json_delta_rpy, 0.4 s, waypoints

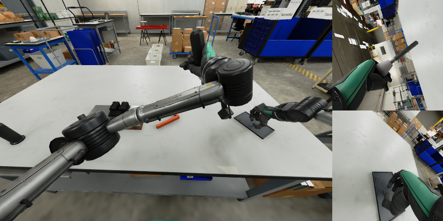R 557 -405 16, 1 -1 -100, 99 -16 2, 5, tips 17 32 106, 18 62 108, 7 44 74, -10 40 66, -22 39 59. L 583 -51 281, 66 69 -29, -75 64 -18, 0, tips 15 -62 116, 21 -47 118, 3 -29 113, -9 -36 73, -23 -36 70. Base. Head 2 29. Camera 200 2 433, 73 2 -69, 3 -100 -1

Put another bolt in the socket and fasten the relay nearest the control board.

{"right": {"position": {"x": 0.5, "y": 0.0, "z": 0.8}, "rotation": {"roll": 0.1, "pitch": -0.2, "yaw": 26.4}, "grip": 0.05, "thumb": {"thumb_x": 0.1, "thumb_y": -0.2, "thumb_z": 0.0}, "index": {"index_x": 0.0, "index_y": 0.1, "index_z": 0.0}, "middle": {"middle_x": 0.0, "middle_y": 0.0, "middle_z": -0.7}, "ring": {"ring_x": 0.0, "ring_y": -0.1, "ring_z": 0.0}, "little": {"little_x": 0.5, "little_y": 0.1, "little_z": -0.6}}, "left": {"position": {"x": -0.6, "y": -0.1, "z": 0.9}, "rotation": {"roll": -0.3, "pitch": 0.2, "yaw": 0.0}, "grip": 0.01, "thumb": {"thumb_x": 11.1, "thumb_y": -13.1, "thumb_z": -8.2}, "index": {"index_x": -2.1, "index_y": 11.1, "index_z": -6.0}, "middle": {"middle_x": -0.6, "middle_y": 2.0, "middle_z": -2.0}, "ring": {"ring_x": -0.2, "ring_y": -3.1, "ring_z": -8.0}, "little": {"little_x": 1.7, "little_y": -3.6, "little_z": -10.8}}, "base": {"forward": 0.0, "left": -0.1, "turn_left": 0.0}}
